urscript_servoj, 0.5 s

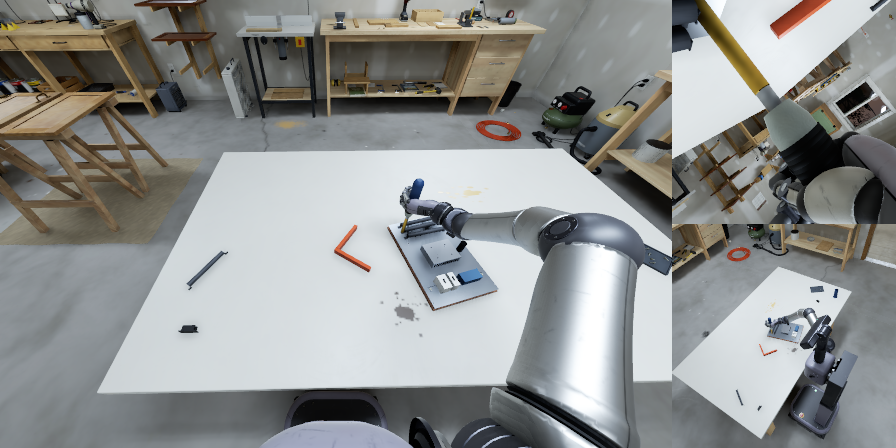R joints 110 36 13 74 -89 51 -64, 674 -238 917, 100 2 -8, -3 99 -16, 0, tips 14 56 98, 18 60 104, 4 31 101, -10 44 101. Torso joints 740. Base. Head 0 50. Camera 128 -2 1409, 65 0 -76, 0 -100 0
servoj([1.9258, 0.6297, 0.2227, 1.2910, -1.5499, 0.8859, -1.1159])
rq_move(255)
set_thumb([0.014, 0.056, 0.098])
set_index([0.018, 0.060, 0.104])
set_middle([0.004, 0.031, 0.101])
set_ring([-0.010, 0.044, 0.101])
set_torso([0.740])
set_base([0.000, 0.000, 0.0000])
set_head([-0.0011, 0.8655])

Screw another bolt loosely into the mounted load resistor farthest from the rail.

servoj([1.8971, 0.6216, 0.2300, 1.2632, -1.5457, 0.8946, -1.1140])
set_thumb([0.016, 0.066, 0.092])
set_index([0.018, 0.052, 0.103])
set_middle([0.004, 0.030, 0.100])
